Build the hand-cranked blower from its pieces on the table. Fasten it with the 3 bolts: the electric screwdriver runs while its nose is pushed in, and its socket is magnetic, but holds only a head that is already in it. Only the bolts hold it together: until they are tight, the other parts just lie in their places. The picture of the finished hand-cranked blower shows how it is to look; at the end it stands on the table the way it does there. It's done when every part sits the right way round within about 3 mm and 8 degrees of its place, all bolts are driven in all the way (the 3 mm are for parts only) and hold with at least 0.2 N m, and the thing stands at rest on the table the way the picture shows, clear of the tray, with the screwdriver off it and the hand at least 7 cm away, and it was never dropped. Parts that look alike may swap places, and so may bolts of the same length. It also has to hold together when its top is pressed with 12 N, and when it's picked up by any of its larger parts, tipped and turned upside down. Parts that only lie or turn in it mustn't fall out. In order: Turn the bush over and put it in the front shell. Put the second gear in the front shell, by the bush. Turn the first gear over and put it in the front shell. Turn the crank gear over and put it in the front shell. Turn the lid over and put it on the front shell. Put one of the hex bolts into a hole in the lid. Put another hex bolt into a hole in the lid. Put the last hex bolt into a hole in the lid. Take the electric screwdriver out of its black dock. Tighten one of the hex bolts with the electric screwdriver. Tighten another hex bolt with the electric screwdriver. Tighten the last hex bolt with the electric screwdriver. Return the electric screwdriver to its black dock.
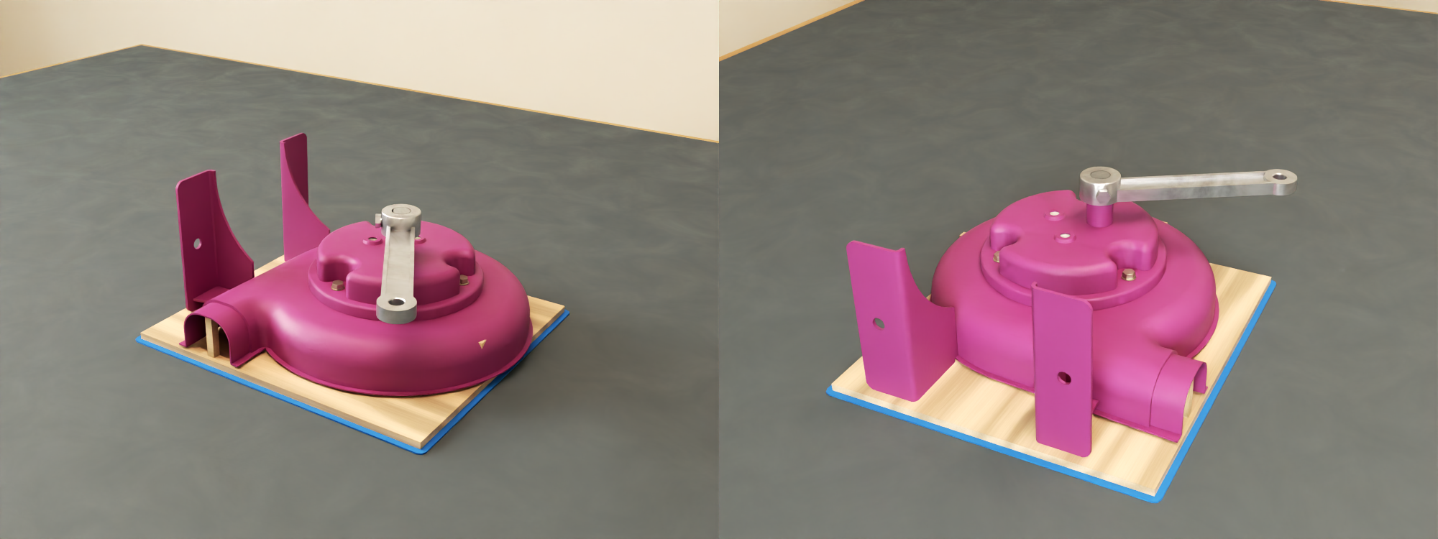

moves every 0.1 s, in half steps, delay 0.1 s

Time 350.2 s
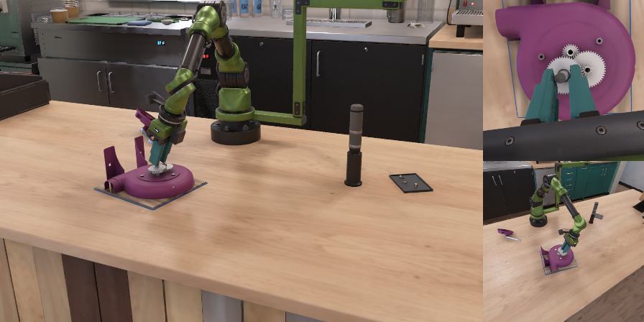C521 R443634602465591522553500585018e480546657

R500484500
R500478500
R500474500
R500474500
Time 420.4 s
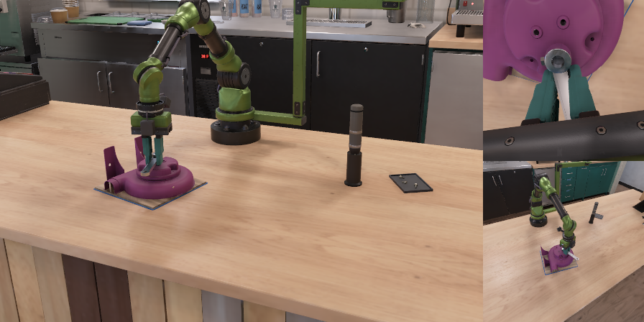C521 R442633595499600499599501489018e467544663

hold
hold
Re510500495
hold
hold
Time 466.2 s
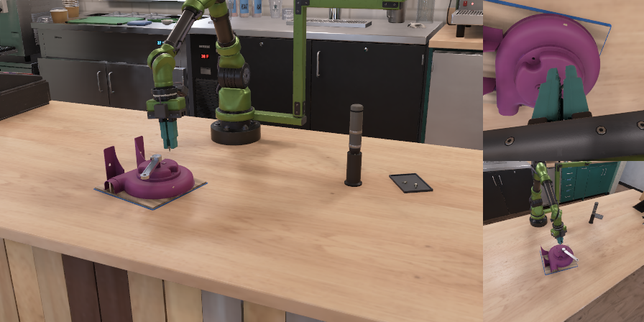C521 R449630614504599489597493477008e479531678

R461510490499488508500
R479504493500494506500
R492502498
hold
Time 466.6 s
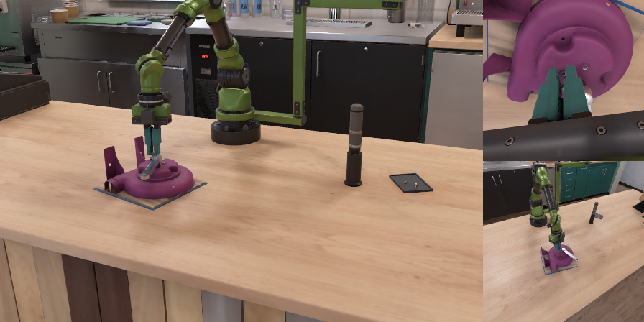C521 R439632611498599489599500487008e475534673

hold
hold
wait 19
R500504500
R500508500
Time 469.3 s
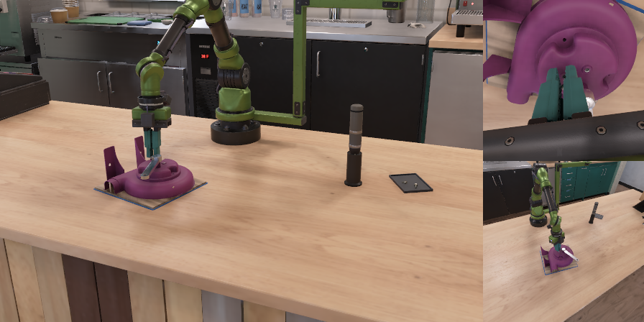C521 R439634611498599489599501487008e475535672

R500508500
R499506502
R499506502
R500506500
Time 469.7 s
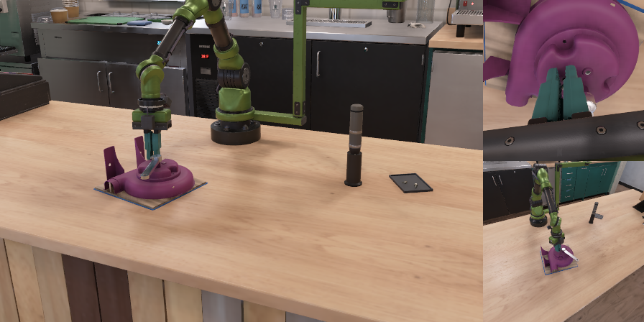C521 R439636611498599489599501487008e475535672

R500506500
R500506500
R500506500
hold
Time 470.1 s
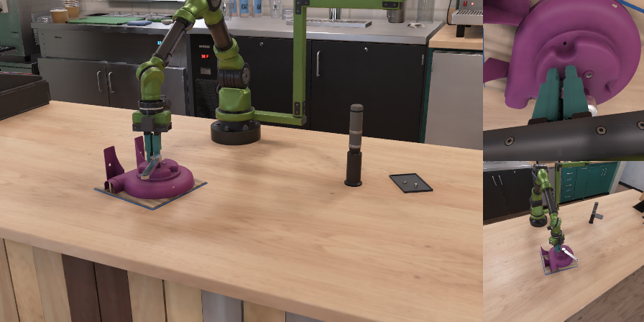C521 R439637611498599490599501487008e475536671

hold
R500500500
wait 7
R500500500500500500514
R500500500500500500505
hold
hold
hold
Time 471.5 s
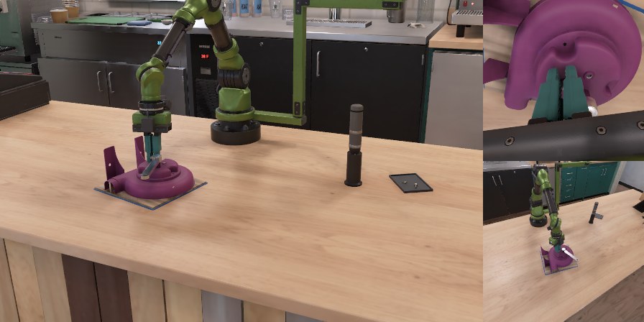C521 R439637611498599489599501487014e474536671

hold
hold
R500498500
R500494500
R500484500
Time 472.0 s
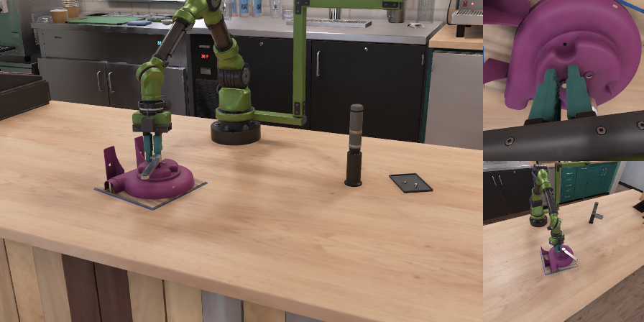C521 R439637611498599489599501487013e474536671

R500476500
R500472500
R500472500
R500478500
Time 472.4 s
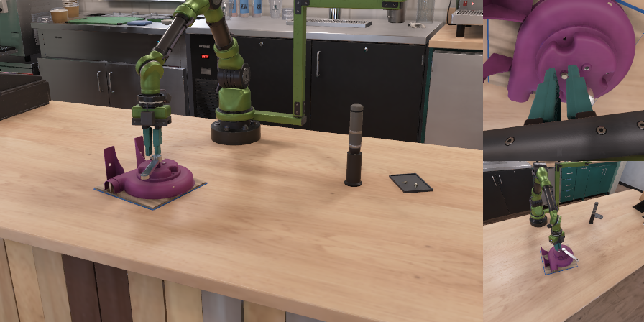C521 R439632611498599489599501487013e475534673

R500486500
hold
hold
hold
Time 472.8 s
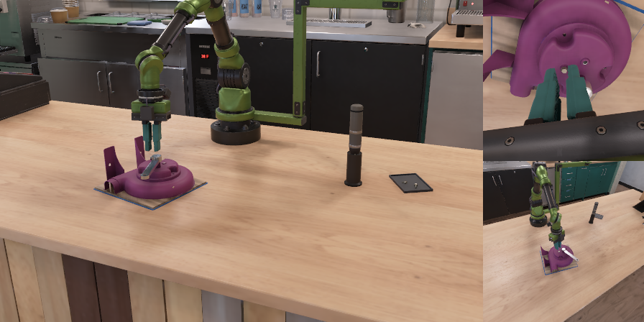C521 R439629611498599489599501487013e476533674

hold
Re487500507
hold
hold
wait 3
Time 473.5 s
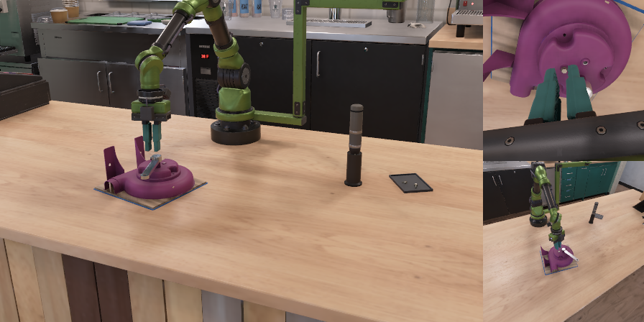C521 R439629611498599489599501487013e475533675

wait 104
R500500500500500500505
R504498499500496500500
R510496495500492500500
R521490488497486501500
R532484479497478503497
R543480476499470504500
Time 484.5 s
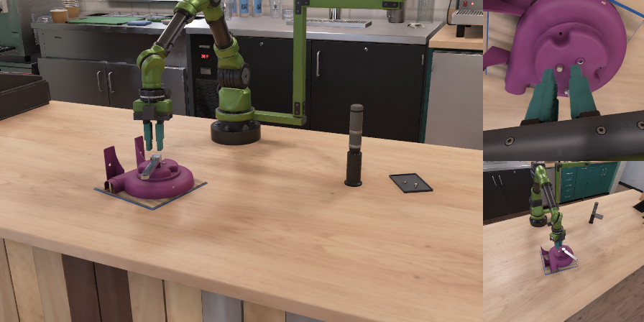C521 R441628610498599489600501492018e475533676

R548480473499464504500
R553478473496462505500
R554476475496462505500
R555476473499462504500
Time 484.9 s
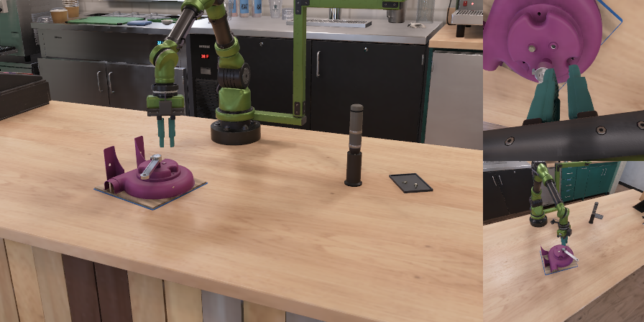C521 R451624604498599486598504517015e478532677

R553478473499462504500
R553478473496462505500
R553478473496462505500
R551476472499462504500
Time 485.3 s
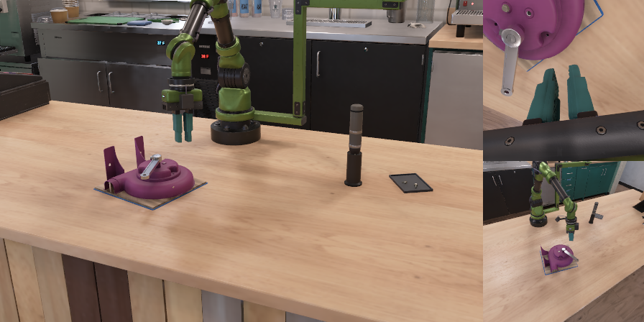C521 R463619599499599484589508544015e481531677

R551476472499462504500
R549478471496464505500
R549478471496464505500
R550478474497462503500
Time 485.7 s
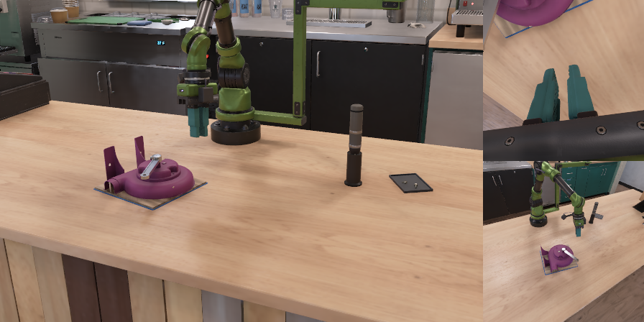C521 R473614593500598482573512567015e483531676

R550478476497462503500
R554480475499462504500
R555478473498462506500
R555478471496462505500
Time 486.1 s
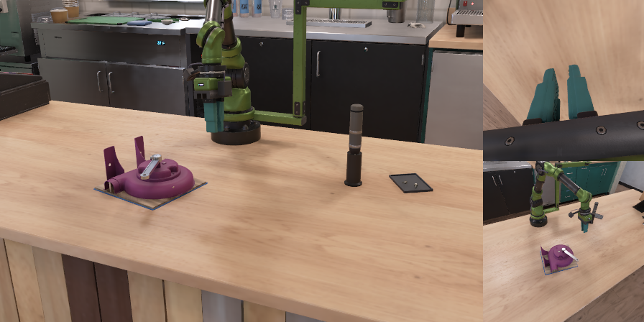C521 R485609587502598481551515585015e484533673

R557478472496462505500
R557476474496464505500
R562476476496464505500
R565474479496462505500
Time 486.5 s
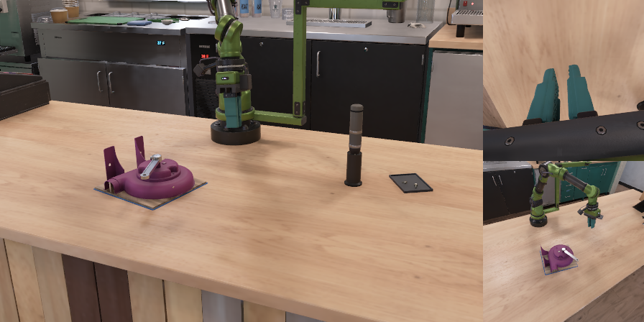C521 R497604581503598480525519595015e487535669

R569474482496462507500
R569476482496464507500
R569480482496464507500
R567480481494462506500
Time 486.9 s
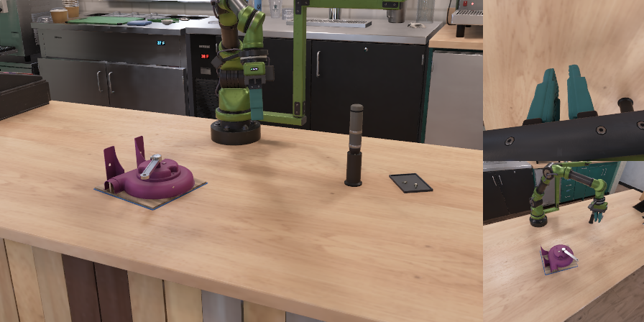C521 R511599577504597478497522597015e491537665

R567478481494462506500
R570478484496464507500
R571482487496464507500
R571484489496464507500
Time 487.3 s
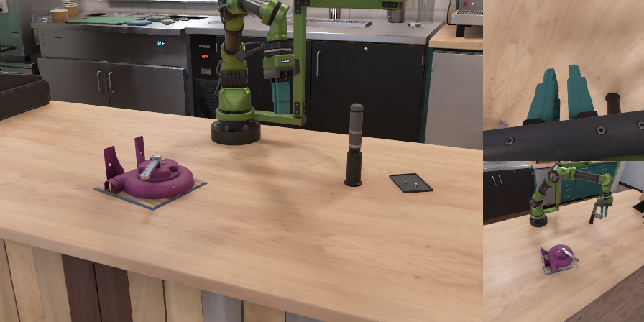C521 R526594573506597476469525592015e496541660

R572486491494464506500
R573490494493462508500
R572492498495462509500
R573492502495464509500
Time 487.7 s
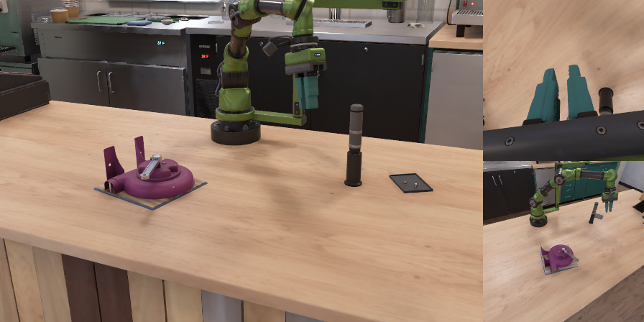C521 R541591571507596474444525579015e504546656

R572492504493464508500
R572496504493464508500
R570500505493464508500
R569506507495464509500
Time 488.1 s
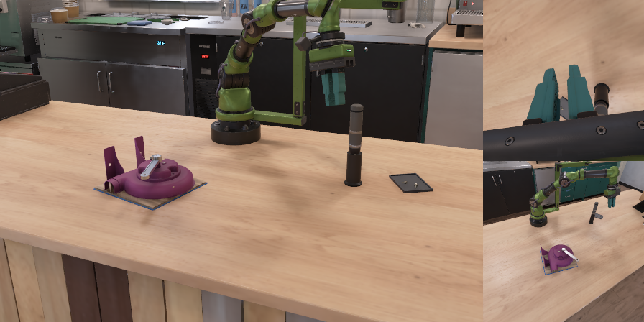C521 R557590572508596472423524559015e514552653

R567512508495464509500
R565518512493464508500
R565518514493464510500
R566518517493464510500
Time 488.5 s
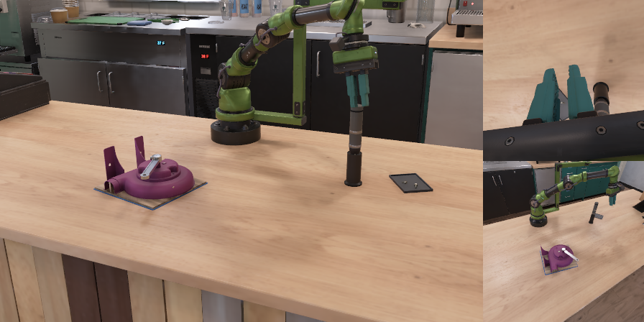C521 R571592574509595470409520535015e523558653

R564520518493464510500
R561526526493464508500
R557536531494464511500
R555542532494464511500
